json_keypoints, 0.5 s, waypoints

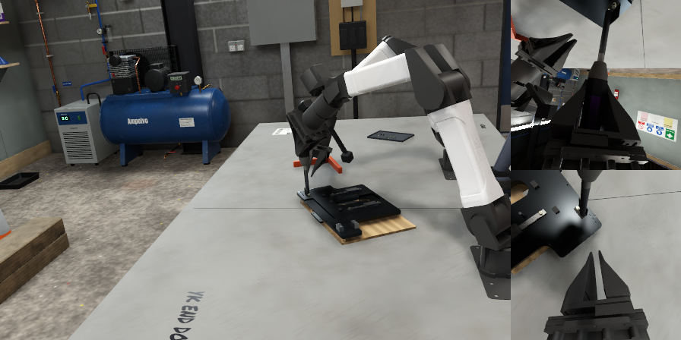R 476 -124 58, 27 53 -81, 95 -3 30, 11. L 479 -44 148, 60 -49 -63, 62 78 -1, 30. Camera 276 1222 540, 25 -91 -32, -97 -23 -10
{"right": {"points": [443.6, -187.1, 154.8, 461.1, -123.5, 53.3, 490.5, -124.5, 62.5]}, "left": {"points": [406.3, 15.1, 223.4, 494.4, -24.3, 147.8, 463.4, -63.1, 148.3]}}

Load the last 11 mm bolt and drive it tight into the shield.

{"right": {"points": [443.5, -187.1, 154.9, 461.2, -123.6, 53.5, 490.6, -124.6, 62.7]}, "left": {"points": [406.8, 14.7, 221.4, 491.4, -28.6, 145.5, 467.0, -59.3, 145.9]}}
